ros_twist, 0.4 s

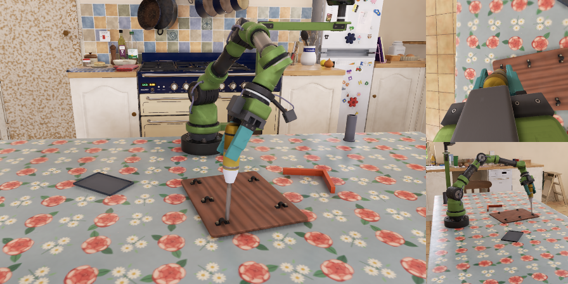R 552 19 182, 20 -48 -86, -97 -22 -10, 41. Camera 1259 -83 433, -95 9 -31, 9 100 1

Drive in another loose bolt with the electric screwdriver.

twist: {linear: {x: 0.030, y: -0.019, z: 0.001}, angular: {x: 0.13, y: 0.17, z: 0.00}}
gripper: {position: 0.001}
